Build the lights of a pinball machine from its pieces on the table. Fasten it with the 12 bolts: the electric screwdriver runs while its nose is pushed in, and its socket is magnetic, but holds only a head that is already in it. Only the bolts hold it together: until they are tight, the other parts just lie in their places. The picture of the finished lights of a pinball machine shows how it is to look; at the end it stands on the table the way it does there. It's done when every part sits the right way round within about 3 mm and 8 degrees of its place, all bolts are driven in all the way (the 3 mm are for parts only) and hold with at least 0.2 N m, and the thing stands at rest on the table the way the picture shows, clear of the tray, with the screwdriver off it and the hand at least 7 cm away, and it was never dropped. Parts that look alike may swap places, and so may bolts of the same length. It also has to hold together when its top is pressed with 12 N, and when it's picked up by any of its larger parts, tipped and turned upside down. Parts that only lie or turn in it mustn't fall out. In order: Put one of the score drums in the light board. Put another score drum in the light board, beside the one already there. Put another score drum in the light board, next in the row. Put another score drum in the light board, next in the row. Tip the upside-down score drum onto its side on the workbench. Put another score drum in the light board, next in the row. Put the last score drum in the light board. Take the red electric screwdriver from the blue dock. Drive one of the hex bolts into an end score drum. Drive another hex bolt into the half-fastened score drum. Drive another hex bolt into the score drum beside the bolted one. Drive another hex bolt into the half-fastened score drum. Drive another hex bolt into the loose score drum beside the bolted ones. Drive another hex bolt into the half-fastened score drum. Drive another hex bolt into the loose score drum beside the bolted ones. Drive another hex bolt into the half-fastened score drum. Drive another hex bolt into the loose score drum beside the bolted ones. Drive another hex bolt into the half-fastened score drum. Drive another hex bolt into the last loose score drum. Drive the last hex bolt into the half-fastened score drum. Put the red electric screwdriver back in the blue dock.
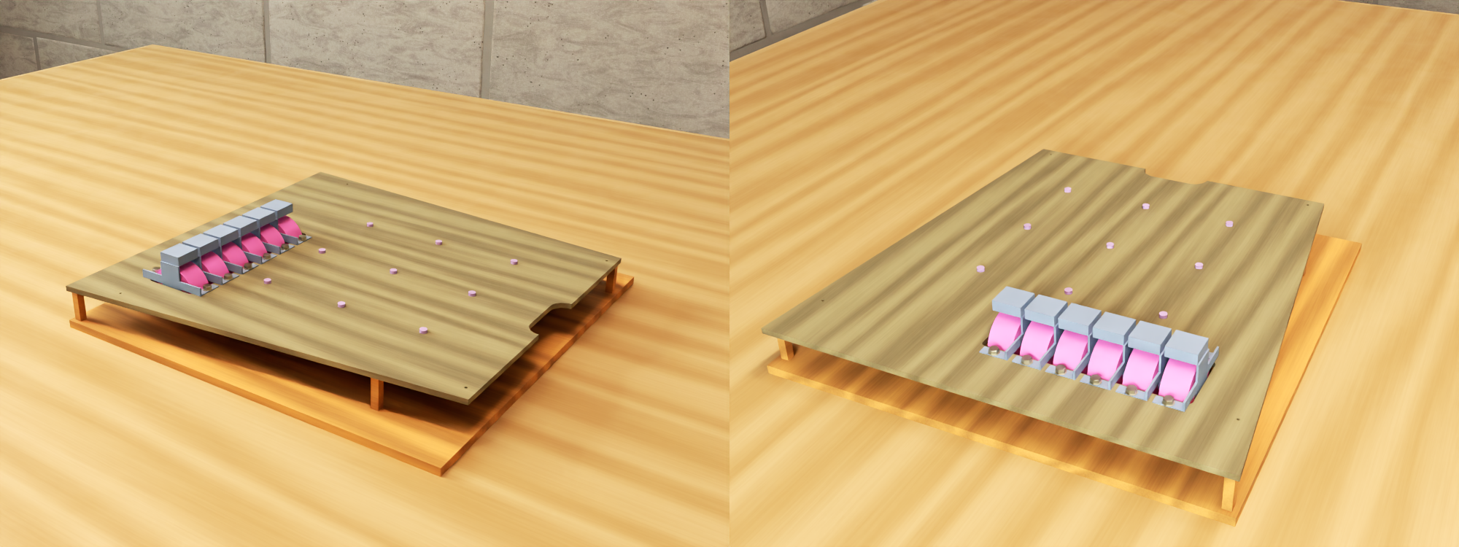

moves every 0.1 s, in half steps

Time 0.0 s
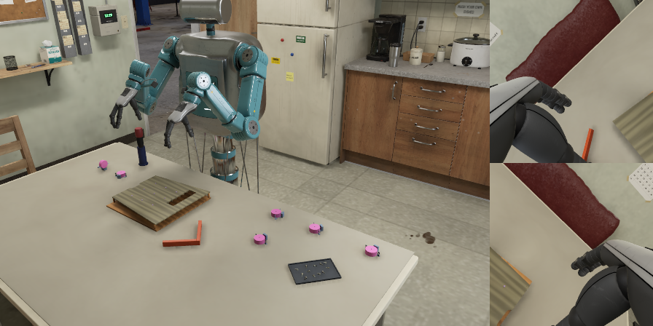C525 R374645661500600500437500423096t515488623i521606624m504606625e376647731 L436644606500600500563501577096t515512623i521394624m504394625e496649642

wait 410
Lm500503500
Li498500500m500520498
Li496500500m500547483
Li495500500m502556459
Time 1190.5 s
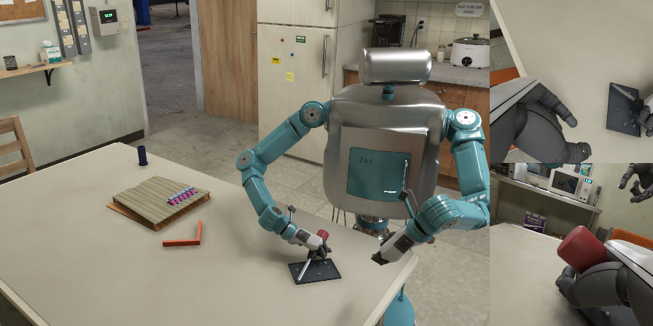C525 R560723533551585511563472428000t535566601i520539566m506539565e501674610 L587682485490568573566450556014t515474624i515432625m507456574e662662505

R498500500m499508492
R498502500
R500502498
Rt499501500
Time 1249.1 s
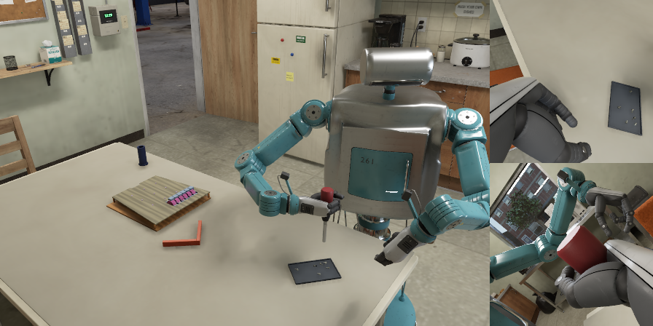C525 R570669535585503553553507415000t535565602i520539566m506539565e500670600 L589682485490568573566450556014t515474624i515432625m507456574e664662506

Re485478496
Re481472493
Re481472495
hold
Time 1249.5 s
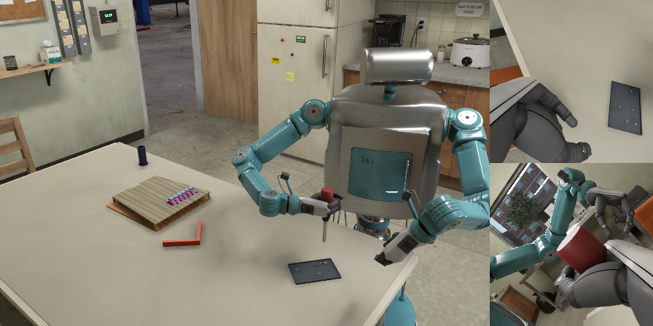C525 R570669535585503553553507415000t535565602i520539566m506539565e496665599 L589682485490568573566450556014t515474624i515432625m507456574e664662506

hold
hold
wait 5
R502500500500502500500
R505504495500514500500
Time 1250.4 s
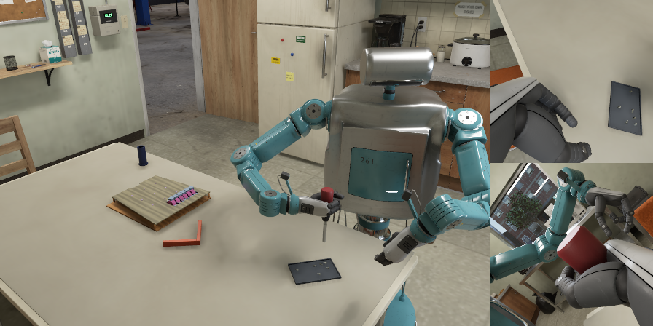C525 R570669535585502552552507415000t535565602i520539566m506539565e496665599 L589682485490568573566450556014t515474624i515432625m507456574e664662506

R510508490498526502500
R512512486498532502500m499508492
R511512484498534500500
R509512482500536500500
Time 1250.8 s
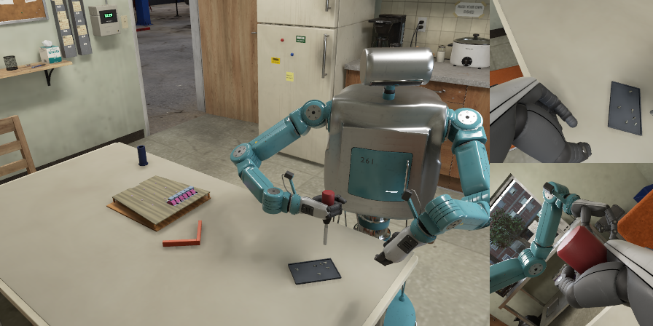C525 R572671531594503533533506406000t535565602i520539566m505539565e496665606 L589682485489568573566450556014t515474624i515432625m507456574e664662506

R509512482500536500500e497496531
R509512480500536500500
R509512480500536502500m501508492
R509512480500536502500
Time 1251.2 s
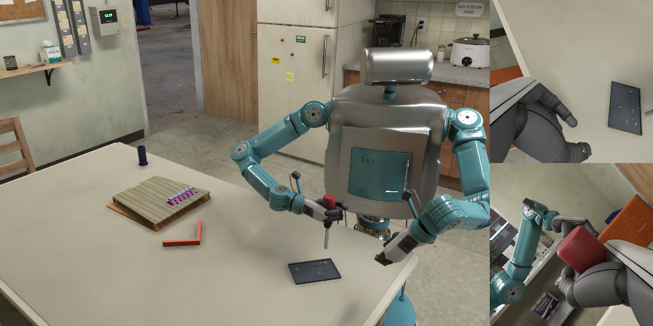C525 R574674526600502507507507400000t535565602i520539566m505539565e496666612 L589682485489568573566450556014t515474624i515432625m507456574e664662506

R507510481498538500500
R505510481498538500500
R503510481500536502500
R503512481500536500500
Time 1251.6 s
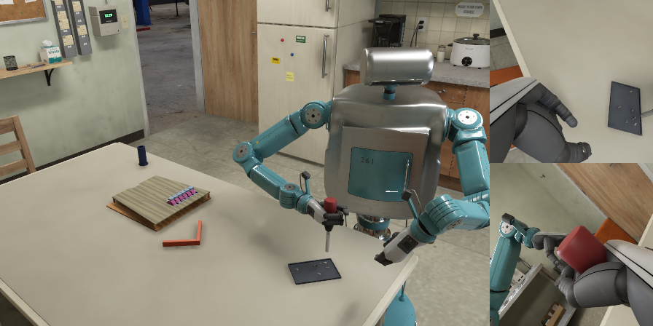C525 R575676520598502480480506402000t535565602i520539566m506539565e498668616 L589682485490568573566450556014t515474624i515432625m507456574e664662506

R503512481500536500500
R501512484500536502500
R499510482500536502500
R499512482500536500500e526534500
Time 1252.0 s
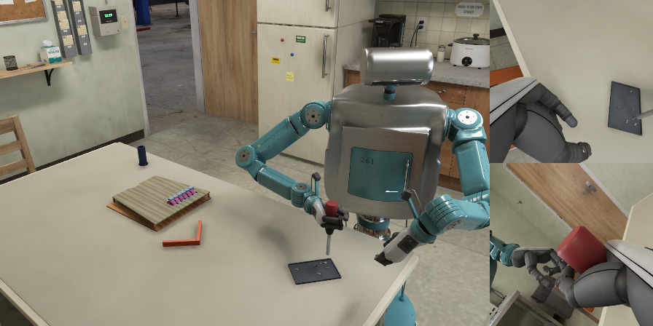C525 R575679516589502455455506411000t535565602i520539566m506539565e501672616 L589682485490568573566450556014t515474624i515432625m507456574e664662506

R499514480500536500500i501509492
R497514482500536502500
R497514482500536502500
R498520486502532500500
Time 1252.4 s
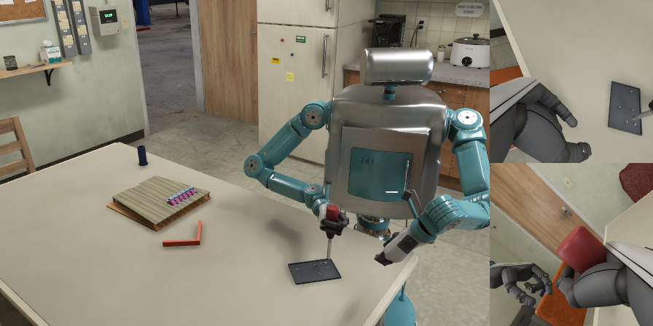C525 R574682511574502433433506426000t535565602i520539566m506539565e509681616 L589682485490568573566450556014t515474624i515432625m507456574e664662506

R498528488502526500500
R499528494500516502500
R500520498
R500514500
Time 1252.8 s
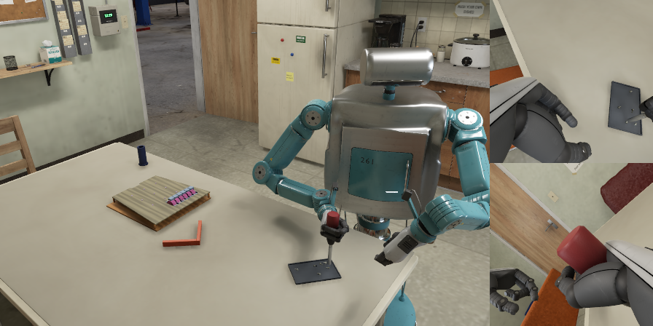C525 R573687509565502424424506435000t535565602i520539566m506539565e517687617 L589682485490568573566450556014t515474624i515432625m507456574e664662506

R500508500502500500500
R500504500
hold
hold
Ri501508491
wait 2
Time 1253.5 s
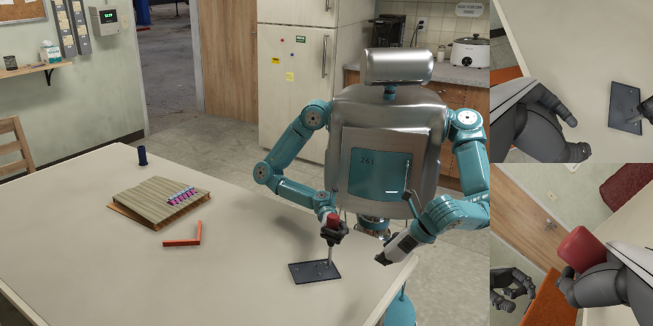C525 R573688509565502424424507435000t535565602i520539566m506539565e517687617 L589682485490568573566450556014t515474624i515432625m507456574e664662506

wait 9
Rm499508492
hold
hold
Ri502509491
hold
Rm501508492
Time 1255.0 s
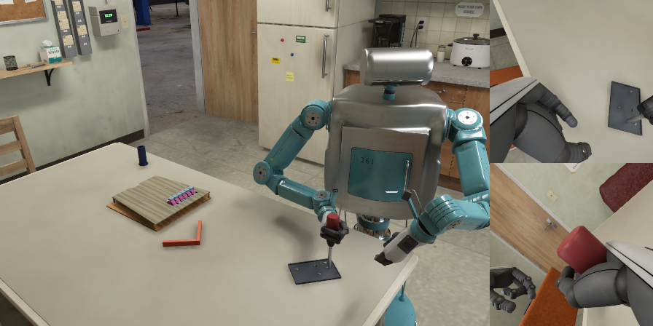C525 R573688509565502424424507435000t535565602i520539566m505539565e517687617 L589682485490568573566450556014t515474624i515432625m507456574e664662506

hold
hold
hold
hold
hold
hold
hold
hold
hold
hold
Ri501509492
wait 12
R500502500
R498508502502500502500i501508491
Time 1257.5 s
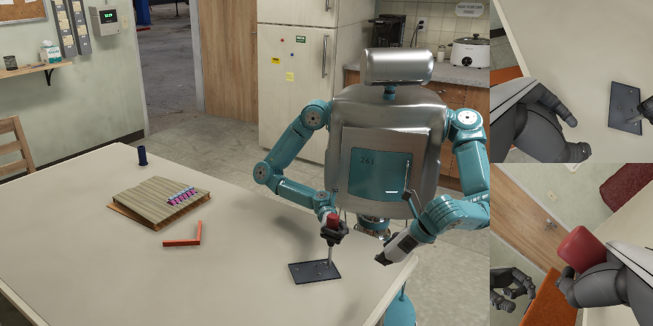C525 R573689509565502424424507435000t535565602i520539566m506539565e517687617 L589682485490568573566450556014t515474624i515432625m507456574e664662506

R498512502
R500512502
R500508500
hold
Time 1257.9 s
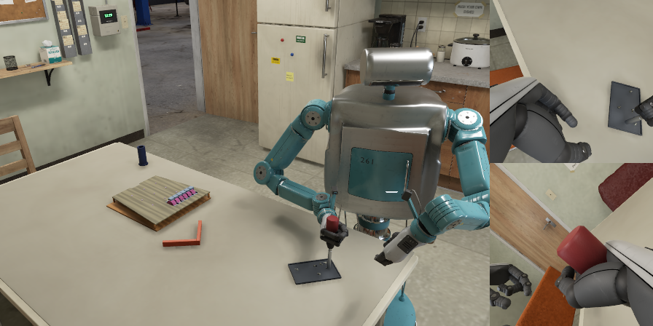C525 R573691509565502424424507435000t535565602i520539566m506539565e518687618 L589682485490568573566450556014t515474624i515432625m507456574e664662506

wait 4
Rm499508492
hold
hold
hold
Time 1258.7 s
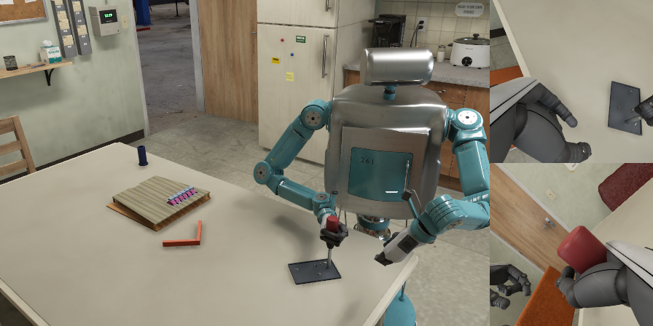C525 R573691509565503424424507435000t535565602i520539566m505539565e517687618 L589682485490568573566450556014t515474624i515432625m507456574e664662506

hold
Rm500508492
hold
Rm501508492
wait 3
R498500500500496500500
R494500503500484500500
R489500504500472500500
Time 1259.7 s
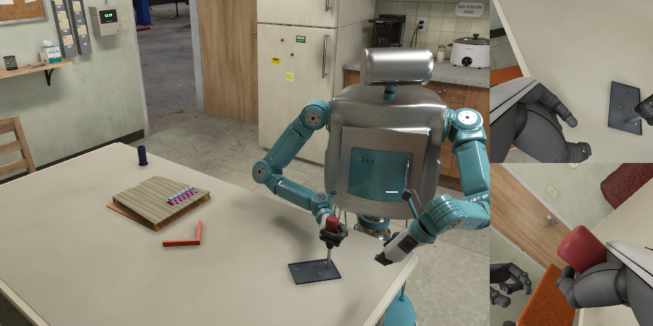C525 R573691509569503428428507432000t535565602i520539566m506539565e515685618 L590682485489568573566450556014t515474624i515432625m507456574e664662506

R483500507500466500500
R481500507500464500500
R483498507500462500500i501509492
R483498507500462500500
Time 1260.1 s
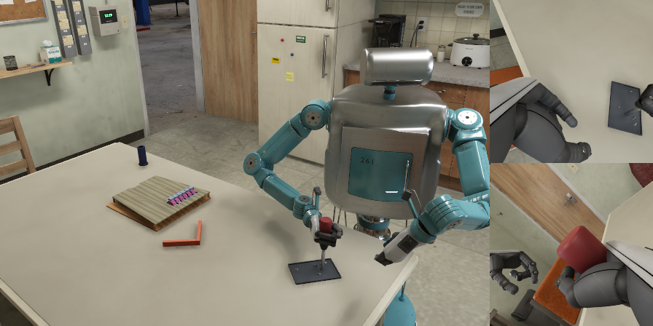C525 R570691511585503448448508415000t535565602i520539566m506539565e507679619 L589682485489568573566450556014t515474624i515432625m507456574e664662506

R481502507500462500500
R479504510502462502500
R477502510500462502500
R475502508500462500500
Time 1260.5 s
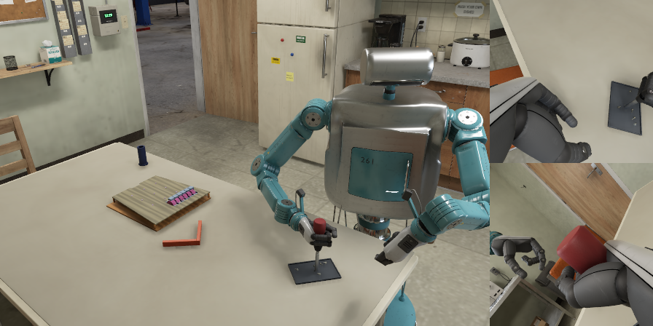C525 R566691514596503473473508404000t535565602i520539566m506539565e514684621 L590681485489568573566450556014t515474624i515432625m507456574e664662506

R477500506500462498500
R478500502500462500500
R478500500500462500500
R478500500500462500500m499508492
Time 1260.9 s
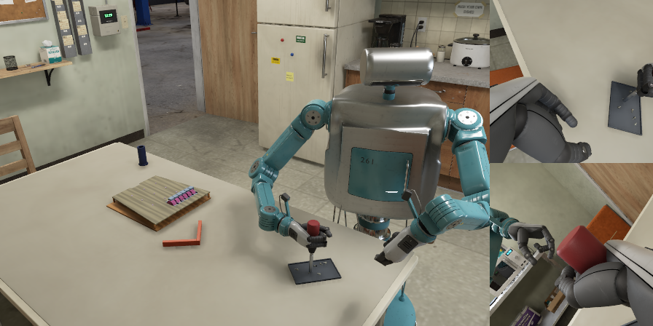C525 R561691516600503500500509400000t535565602i520539566m506539565e512684612 L590682485490568573566450556014t515474624i515432625m507456574e664662506

R476500500500462500500
R475500498498462500500
R473502496498462500500
R473502496500462500500
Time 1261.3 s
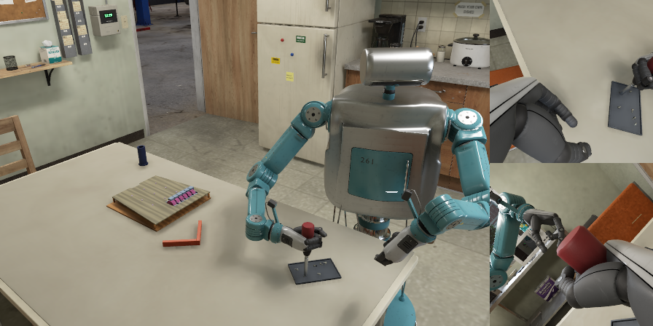C525 R556691517596503527527508404000t535565602i520539566m505539565e511681598 L589682485490568573566450556014t515474624i515432625m507456574e664662506

R473502496500462500500m500508492
R475502496500466500500i502508491
R481502495500476500500
R487502494500486500500m501508492
